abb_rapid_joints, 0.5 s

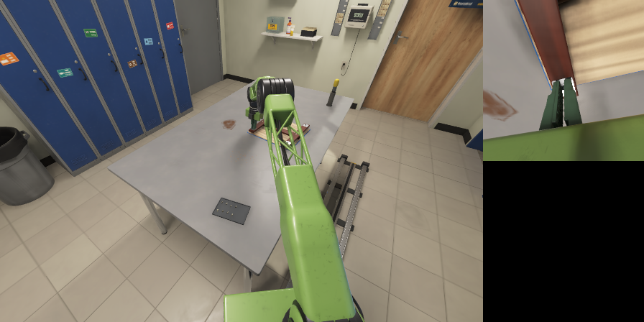R joints 0 65 52 0 62 44, 1135 6 30, 0 0 -100, -69 -73 0, 6. Torso joints 580. Base. Head -5 42. Camera 23 187 748, 74 -7 -67, -9 -100 0
MoveAbsJ [-0.3,65.4,52.5,0.0,62.2,43.7], vmax, fine, tool0;
g_MoveTo 5.5;
Set_torso [580.0];
Set_base [0.0,0.0,0.0];
Set_head [-5.1,42.0];

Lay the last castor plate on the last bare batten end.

MoveAbsJ [-0.3,65.6,52.3,0.0,62.2,43.7], vmax, fine, tool0;
g_MoveTo 0.0;
Set_base [0.2,-0.1,0.0];
Set_head [-4.9,42.1];
